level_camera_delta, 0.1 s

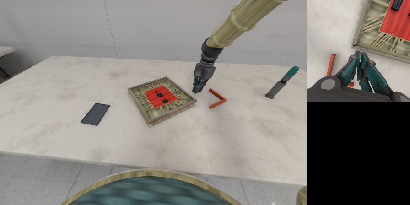R 253 405 524, -1 100 1, -49 -1 87, 5. Base. Head 6 44. Camera 1260, 0 70 71, 100 0 0

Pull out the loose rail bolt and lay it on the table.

R505493512505487505501 B500500500
